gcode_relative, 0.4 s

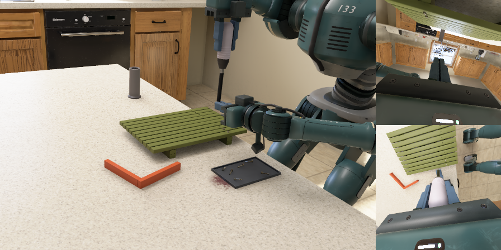R 470 -21 285, 1 0 -100, -100 0 -1, 33. L 471 -11 125, -1 -99 -12, 100 -1 0, 2. Base. Camera 1110 766 490, -52 -76 -39, -84 54 7

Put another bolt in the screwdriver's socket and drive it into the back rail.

T1 G91 G1 X0.0 Y0.0 Z0.0 A0.0 B0.0 C0.0 S0.0
T2 G91 G1 X0.1 Y0.5 Z-2.0 A0.0 B0.0 C0.0 S0.0
